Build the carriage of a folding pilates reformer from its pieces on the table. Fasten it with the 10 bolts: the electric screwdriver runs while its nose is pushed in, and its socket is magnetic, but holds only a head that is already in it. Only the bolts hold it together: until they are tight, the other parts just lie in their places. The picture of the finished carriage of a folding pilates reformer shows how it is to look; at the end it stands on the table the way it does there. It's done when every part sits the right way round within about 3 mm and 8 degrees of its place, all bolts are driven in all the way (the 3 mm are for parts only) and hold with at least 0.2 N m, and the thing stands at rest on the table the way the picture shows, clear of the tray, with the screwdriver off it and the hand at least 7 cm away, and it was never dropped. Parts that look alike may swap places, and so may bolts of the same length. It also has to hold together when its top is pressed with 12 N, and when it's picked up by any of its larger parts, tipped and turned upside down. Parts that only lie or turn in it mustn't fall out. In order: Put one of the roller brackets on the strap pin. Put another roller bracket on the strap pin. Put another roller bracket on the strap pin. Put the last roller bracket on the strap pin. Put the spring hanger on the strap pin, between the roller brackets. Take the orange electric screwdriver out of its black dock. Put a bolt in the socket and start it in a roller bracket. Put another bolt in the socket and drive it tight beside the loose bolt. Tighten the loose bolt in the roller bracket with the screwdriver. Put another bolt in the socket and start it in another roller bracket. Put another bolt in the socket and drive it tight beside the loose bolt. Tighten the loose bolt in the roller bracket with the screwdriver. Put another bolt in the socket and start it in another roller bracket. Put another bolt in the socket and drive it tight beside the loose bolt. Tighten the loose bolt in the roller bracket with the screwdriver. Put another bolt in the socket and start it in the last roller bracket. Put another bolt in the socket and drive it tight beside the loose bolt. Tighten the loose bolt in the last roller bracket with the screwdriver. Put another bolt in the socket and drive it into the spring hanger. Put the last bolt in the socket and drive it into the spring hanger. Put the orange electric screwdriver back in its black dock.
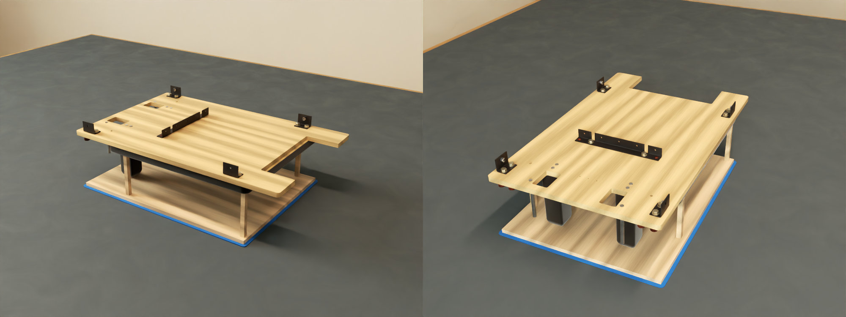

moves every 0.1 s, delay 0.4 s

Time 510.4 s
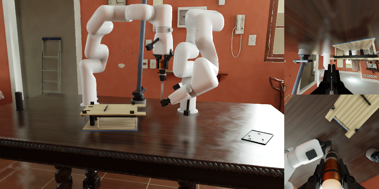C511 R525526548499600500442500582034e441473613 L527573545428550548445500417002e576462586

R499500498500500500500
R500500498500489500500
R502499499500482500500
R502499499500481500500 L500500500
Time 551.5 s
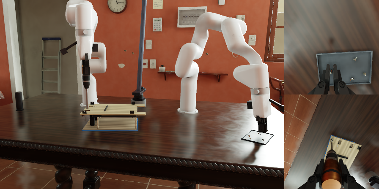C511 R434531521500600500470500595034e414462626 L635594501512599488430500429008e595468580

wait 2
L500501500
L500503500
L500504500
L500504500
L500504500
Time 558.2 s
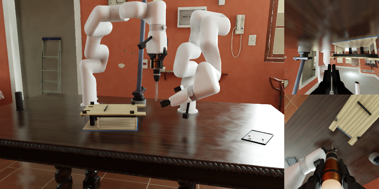C511 R516524535500600499440501580034e440476608 L527574544425543550445500417002e583465580

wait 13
R502498502500498500500
R504497506500494500500
R507497511500491500500
R508496514500488500500
R508497516500487500500
R509497517500487500500
R510498517500487500500
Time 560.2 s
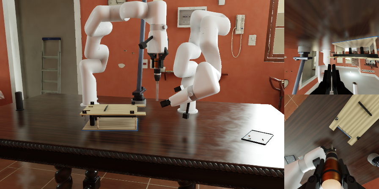C511 R518524537500600499434501576034e440475609 L527574544425543550445500417002e583465580

R509497517500487500500
R508499515500488500500
R508502513500490500500
R504505507500494500500
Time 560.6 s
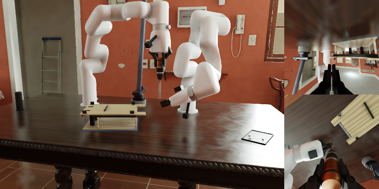C511 R522523544501600499421501562034e440474611 L527574544425543550445500417002e583465580

R500506502501497500500
R499504499
R499502498500500500500
hold
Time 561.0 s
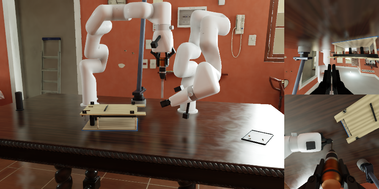C511 R525524549501600499413501550034e440473613 L527574544425543550445500417002e583465580

hold
hold
hold
hold
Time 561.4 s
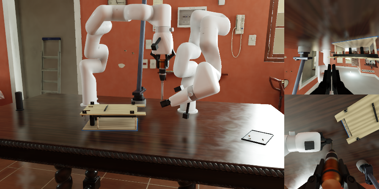C511 R524525548501600499413501549034e440473613 L527574544425543550445500417002e583465580

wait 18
R498501499
R496504498
R496503498
hold
R500499500
hold
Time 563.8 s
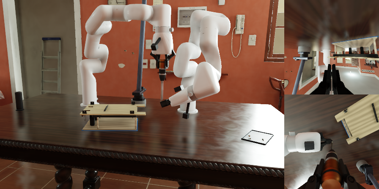C511 R524526548501600499413501549034e439473613 L527574544425543550445500417002e583465580

hold
hold
hold
R500500500
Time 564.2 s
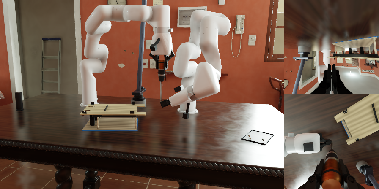C511 R523527548501600499413501549034e439472613 L527574544425543550445500417002e583465580

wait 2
R500500500
hold
R500501500
hold
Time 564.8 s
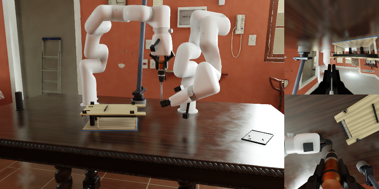C511 R523527548501600499413501549034e439472613 L527574544425543550445500417002e583465580

hold
R500500500
hold
hold
hold
hold
R500500500
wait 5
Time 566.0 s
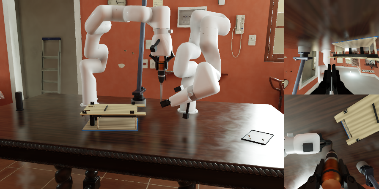C511 R523528548501600499413501549034e439472613 L527574544425543550445500417002e583465580

L500500500500500500514
hold
R500500500 L500500500500500500508
hold
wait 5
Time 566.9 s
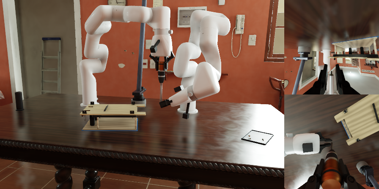C511 R523528548501600499413501549034e439472613 L527574544425543550445500417017e583465580

hold
hold
hold
hold
hold
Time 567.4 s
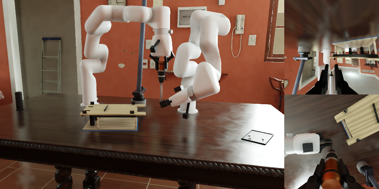C511 R523528548501600499413501549034e439472613 L527574544425543550445500417014e583465580

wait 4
R500497500 L502498499
R499490500 L509495494
R495484501 L516494489499500500512
R486485502 L521495487497501499500
R475491504 L524497488494502497500
R462497507 L533500483487502493500
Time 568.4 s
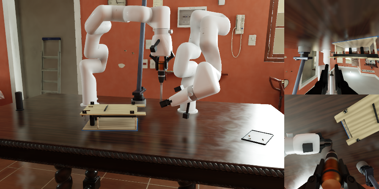C511 R523527548501600499413501549034e439472613 L528573544425543550445500417014e583464581

R454498509 L539504480482503490500
R449500509 L545505477478505488500
R446501507 L551505475477506487500
R445501507 L552504473476508485500
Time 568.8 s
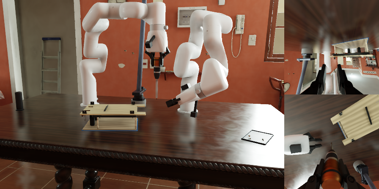C511 R513523550501600499413501549034e432467619 L539572537428551546443494418026e582464583

R446501508 L551506473477508485500
R446502510 L552507472477509484500
R446500509 L555509473477509483500
R447501509 L556508472477510482500
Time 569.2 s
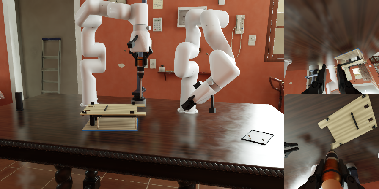C511 R491523553501600499413502549034e420461633 L559574527442575531434479427026e577461590

R447502509 L557509473478510481500
R448503509 L555509474480510481500
R448502509e482505527 L553510476481510480500
R450501509 L552508476481509480500
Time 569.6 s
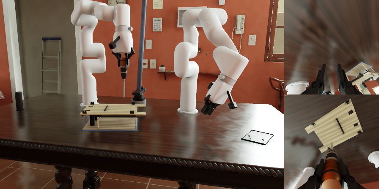C511 R469524558501600499413502549034e411460648 L581577515464593509420474445026e575461593

R455501509 L547507477483509480500
R460502507 L543507478485508481500
R469505505 L533510482488507485500e522506489
R480509503 L520517488492505490500
